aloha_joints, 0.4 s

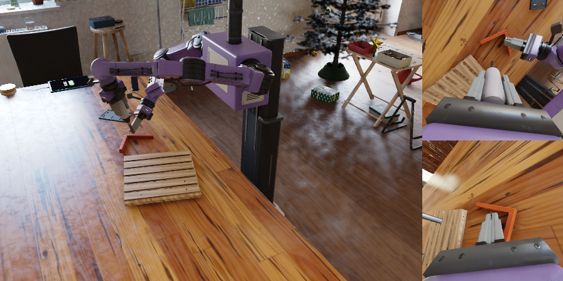R joints 47 56 106 124 4 61 75, 510 -107 56, 68 33 -66, 1 -90 -44, 2. L joints 109 4 63 46 102 114 -61, 572 21 235, -29 -17 -94, -81 -48 34, 37. Torso joints 700. Base. Camera 883 1519 987, -37 -77 -52, -90 43 0
[1.910, 0.064, 1.096, 0.811, 1.778, 1.997, -1.056, 0.39, 0.815, 0.970, 1.845, 2.166, 0.074, 1.061, 1.305, 0.02, 0.700, 0.000, 0.000, 0.000]

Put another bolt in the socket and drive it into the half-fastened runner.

[1.913, 0.065, 1.097, 0.811, 1.779, 2.000, -1.057, 0.29, 0.821, 0.810, 1.708, 2.116, -0.333, 1.015, 1.106, 0.00, 0.700, 0.000, 0.000, 0.000]
